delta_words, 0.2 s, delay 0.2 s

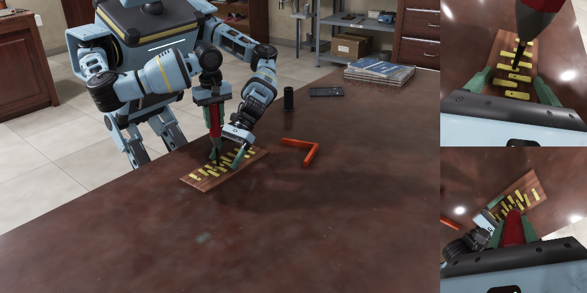R -63 549 1157, -1 100 -1, -92 -1 -39, 33. L -49 704 1179, -55 64 -55, -71 0 71, 90. Base. Camera 731, -4 48 88, 100 8 0

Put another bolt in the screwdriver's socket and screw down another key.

R down 4 tipaway 0 close 33 L down 3 tipaway 0
